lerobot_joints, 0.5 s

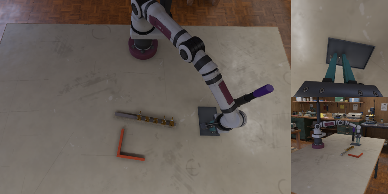R joints -35 76 36 -17 78 -84, 468 346 17, -1 9 -100, -100 -8 0, 16. Camera 559 9 781, -30 1 -95, -1 100 1
{"j1.pos": -34.6, "j2.pos": 75.9, "j3.pos": 35.7, "j4.pos": -16.9, "j5.pos": 77.7, "j6.pos": -83.8, "grip.pos": 20}

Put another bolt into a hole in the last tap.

{"j1.pos": -34.7, "j2.pos": 75.9, "j3.pos": 35.8, "j4.pos": -16.8, "j5.pos": 77.4, "j6.pos": -83.7, "grip.pos": 0}
